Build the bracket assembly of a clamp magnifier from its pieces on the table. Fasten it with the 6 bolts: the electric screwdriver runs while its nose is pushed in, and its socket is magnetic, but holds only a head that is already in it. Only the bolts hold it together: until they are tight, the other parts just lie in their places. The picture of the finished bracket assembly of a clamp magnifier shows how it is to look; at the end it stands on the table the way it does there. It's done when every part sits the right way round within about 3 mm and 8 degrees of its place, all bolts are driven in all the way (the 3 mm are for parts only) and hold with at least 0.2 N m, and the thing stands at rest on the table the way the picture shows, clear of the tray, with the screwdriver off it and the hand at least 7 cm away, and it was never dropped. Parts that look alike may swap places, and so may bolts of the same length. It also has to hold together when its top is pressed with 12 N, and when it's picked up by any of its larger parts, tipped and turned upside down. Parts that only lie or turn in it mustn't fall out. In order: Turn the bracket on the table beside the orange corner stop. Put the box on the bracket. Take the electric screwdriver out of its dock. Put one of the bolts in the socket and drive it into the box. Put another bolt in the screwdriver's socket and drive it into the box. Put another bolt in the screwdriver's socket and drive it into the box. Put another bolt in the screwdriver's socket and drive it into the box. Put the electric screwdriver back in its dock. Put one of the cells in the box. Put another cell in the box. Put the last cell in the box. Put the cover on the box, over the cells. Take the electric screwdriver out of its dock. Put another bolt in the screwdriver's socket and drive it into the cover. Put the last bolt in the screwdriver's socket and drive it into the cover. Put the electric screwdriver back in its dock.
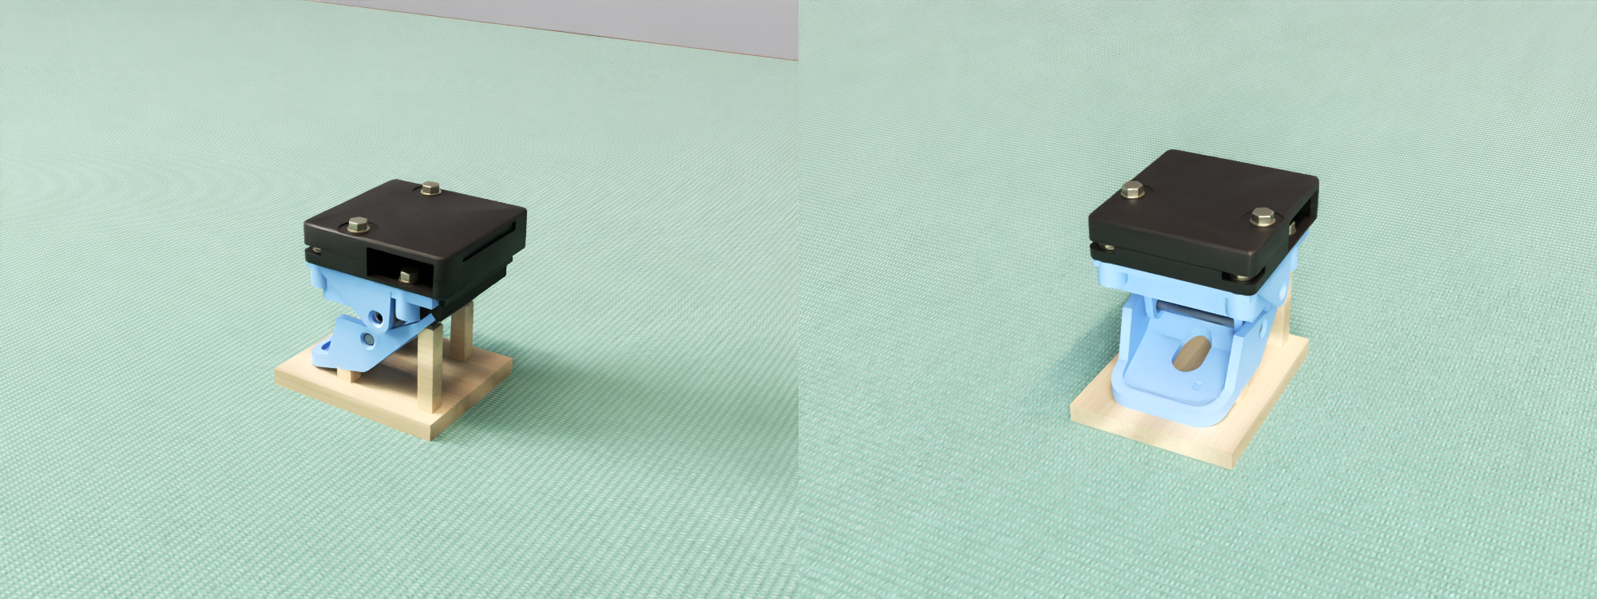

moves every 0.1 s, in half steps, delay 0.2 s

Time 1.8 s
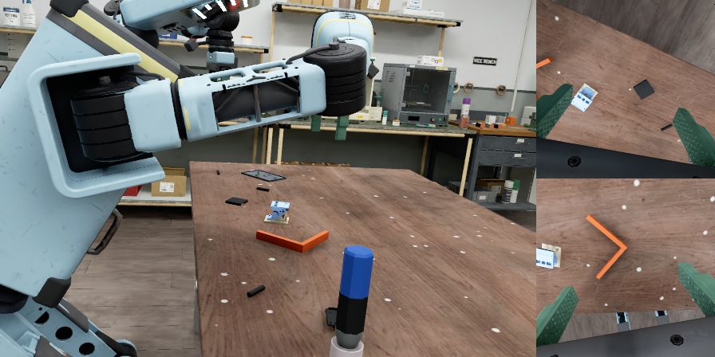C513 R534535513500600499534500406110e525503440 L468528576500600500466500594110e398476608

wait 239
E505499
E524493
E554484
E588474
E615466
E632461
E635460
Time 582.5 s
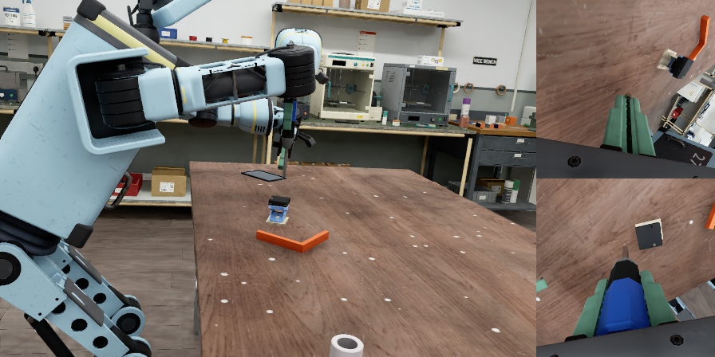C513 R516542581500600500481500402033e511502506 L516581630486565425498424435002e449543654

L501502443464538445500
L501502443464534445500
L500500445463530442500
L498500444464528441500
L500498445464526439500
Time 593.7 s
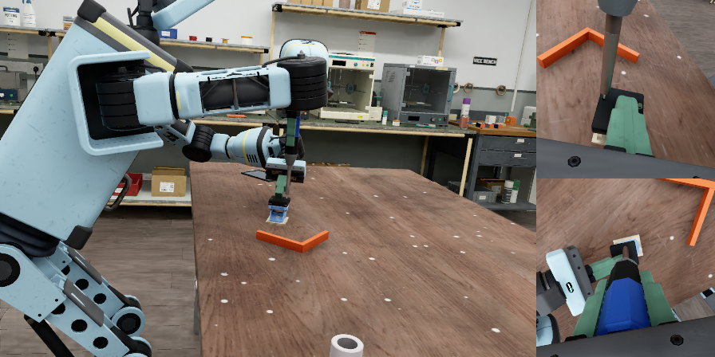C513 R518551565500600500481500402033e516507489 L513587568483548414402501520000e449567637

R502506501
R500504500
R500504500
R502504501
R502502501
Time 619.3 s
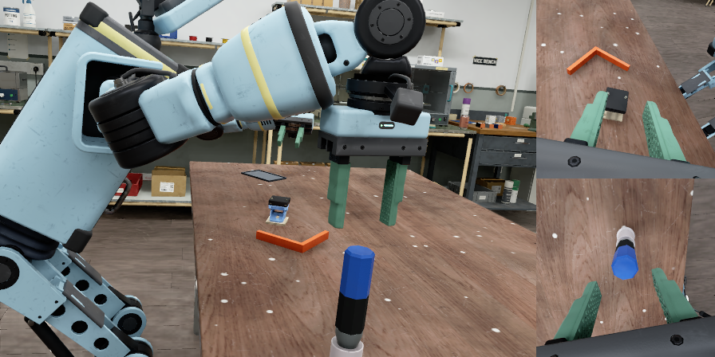C513 R529542382500600500405500468057e460519399 L518555591482549415402499520040e454550647

done
